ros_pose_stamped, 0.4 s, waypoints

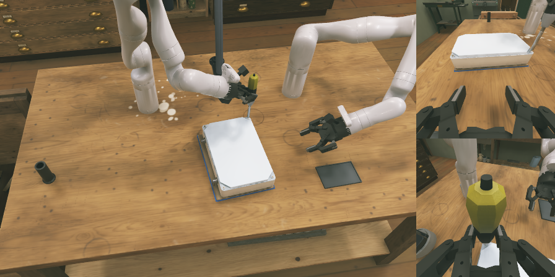R 251 67 216, -28 78 -56, 94 34 1, 32. L 420 266 103, 0 -89 -45, -100 0 0, 70. Camera 1148 -214 1131, -61 8 -79, 14 99 0
right_pose: {position: {x: 0.2513, y: 0.0675, z: 0.2160}, orientation: {x: -0.506, y: -0.726, z: -0.270, w: 0.381}}
right_gripper: {position: 0.0323}
left_pose: {position: {x: 0.4196, y: 0.2659, z: 0.1028}, orientation: {x: 0.602, y: -0.602, z: 0.372, w: 0.370}}
left_gripper: {position: 0.0702}

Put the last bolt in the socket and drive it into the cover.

right_pose: {position: {x: 0.2511, y: 0.0668, z: 0.2153}, orientation: {x: -0.507, y: -0.726, z: -0.268, w: 0.380}}
right_gripper: {position: 0.0001}
left_pose: {position: {x: 0.4196, y: 0.2660, z: 0.1028}, orientation: {x: 0.602, y: -0.602, z: 0.373, w: 0.370}}
